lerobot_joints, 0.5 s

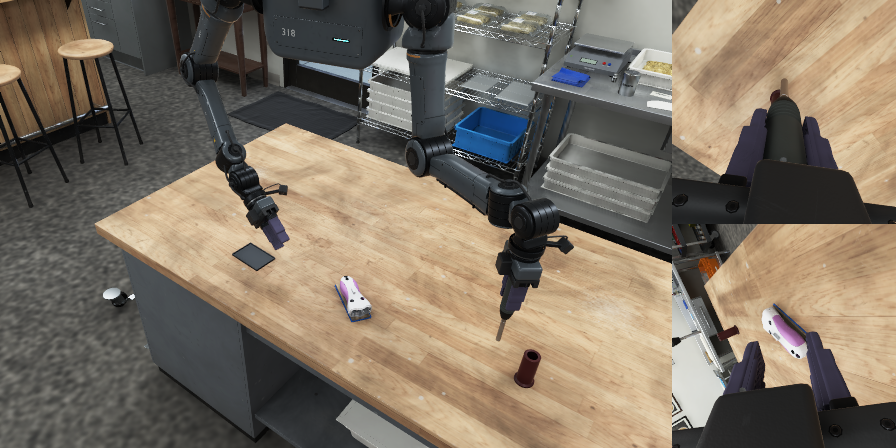R joints -19 37 -49 94 -8 2 93, 204 -61 143, 37 73 -58, -27 -51 -82, 40. L joints 5 5 47 95 -2 -103 -112, 339 559 285, -1 -1 -100, -92 -40 1, 32. Torso joints 694. Base. Camera 1247 514 1077, -75 -29 -59, -38 93 2
{"right_j1.pos": -19.2, "right_j2.pos": 37.3, "right_j3.pos": -48.9, "right_j4.pos": 94.4, "right_j5.pos": -7.9, "right_j6.pos": 1.8, "right_j7.pos": 93.3, "right_grip.pos": 43, "left_j1.pos": 5.5, "left_j2.pos": 5.3, "left_j3.pos": 46.7, "left_j4.pos": 95.0, "left_j5.pos": -1.8, "left_j6.pos": -102.9, "left_j7.pos": -111.8, "left_grip.pos": 34, "t1.pos": 694.2, "forward.pos": 0.0, "left.pos": 0.0, "turn_left.pos": 0.0}

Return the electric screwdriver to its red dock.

{"right_j1.pos": -19.2, "right_j2.pos": 37.3, "right_j3.pos": -48.9, "right_j4.pos": 94.4, "right_j5.pos": -7.9, "right_j6.pos": 1.8, "right_j7.pos": 93.3, "right_grip.pos": 43, "left_j1.pos": 7.6, "left_j2.pos": 10.8, "left_j3.pos": 57.5, "left_j4.pos": 85.3, "left_j5.pos": -4.2, "left_j6.pos": -98.5, "left_j7.pos": -118.2, "left_grip.pos": 23, "t1.pos": 694.3, "forward.pos": 0.0, "left.pos": 0.0, "turn_left.pos": 0.0}
